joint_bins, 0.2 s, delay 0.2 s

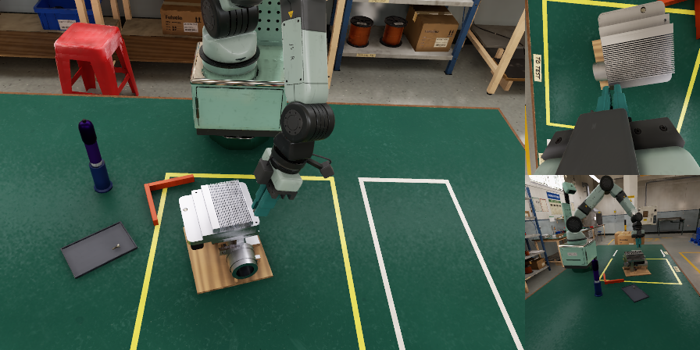R joints -27 41 -12 103 -20 39 108, 481 53 183, 9 -33 -94, -96 -29 1, 8. Camera 1090 14 869, -72 4 -70, 1 100 5

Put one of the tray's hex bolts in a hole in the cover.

128 129 128 128 128 127 128 15
